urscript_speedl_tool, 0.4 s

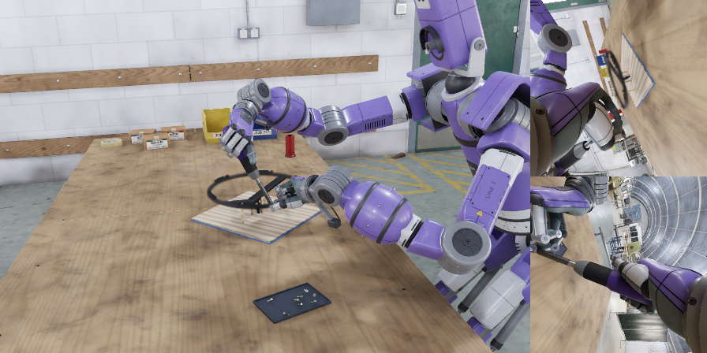R -118 363 1199, -62 70 -35, 29 -21 -93, 0, tips 66 96 79, 21 39 86, 5 32 75, -11 26 61. L -6 490 1207, -89 41 19, -23 -4 -97, 0, tips 18 -40 107, 19 -52 108, 7 -45 63, -10 -43 56. Base. Camera 646, -1 32 95, 100 4 0

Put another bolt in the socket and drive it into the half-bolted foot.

speedl(in_tool([0.000, 0.000, 0.000, 0.00, 0.00, 0.00]), a=5) # right
rq_move(255) # right
set_thumb([0.000, 0.000, 0.000]) # right
set_index([0.000, 0.000, 0.000]) # right
set_middle([0.000, 0.000, 0.000]) # right
set_ring([0.000, 0.000, 0.000]) # right
speedl(in_tool([0.002, 0.004, -0.003, -0.45, 0.02, 0.03]), a=5) # left
rq_move(255) # left
set_thumb([0.000, 0.000, 0.000]) # left
set_index([0.000, 0.000, 0.000]) # left
set_middle([0.000, 0.000, 0.000]) # left
set_ring([0.000, 0.000, 0.000]) # left
set_base([0.000, 0.000, 0.000])
